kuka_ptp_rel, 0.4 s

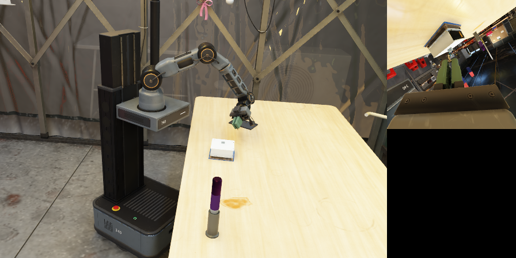R joints -37 57 86 -55 82 -8, 506 144 868, 18 -87 -46, 92 -2 39, 6. Torso joints 494. Base. Camera 1255 -1430 1613, -49 77 -41, 83 56 5

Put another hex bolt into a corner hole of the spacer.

PTP_REL {A1 6.63, A2 4.79, A3 -2.35, A4 -9.36, A5 7.61, A6 -18.79}
GRIP(0.0)
